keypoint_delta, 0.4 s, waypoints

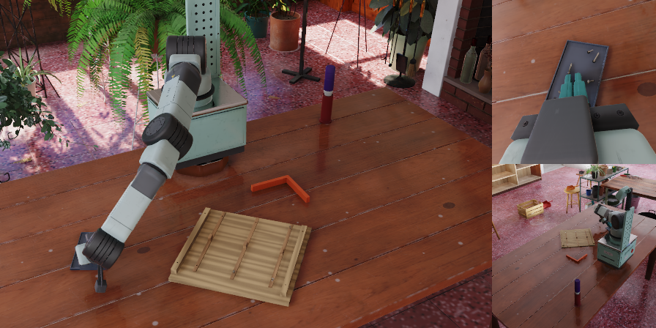R -387 1046 1209, -34 64 69, 90 0 44, 6. Camera 1068, 1 54 84, 100 -2 0

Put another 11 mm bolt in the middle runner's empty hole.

R501490501506501501494501495
